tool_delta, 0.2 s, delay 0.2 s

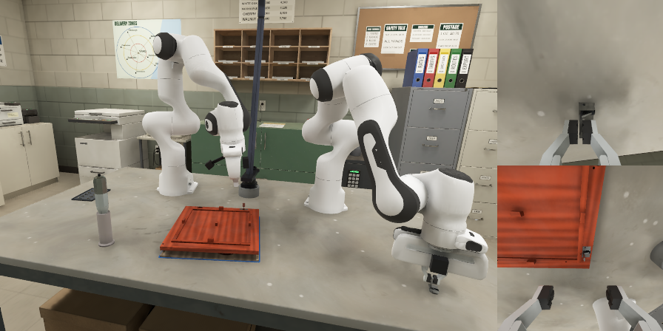R -37 327 1030, 11 99 4, -2 -4 100, 62. L 488 457 644, 0 100 0, 90 0 -44, 5. Camera 494, 1 25 97, 100 -3 0

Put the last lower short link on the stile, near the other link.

R542481412495481496500 L500501494500500500495
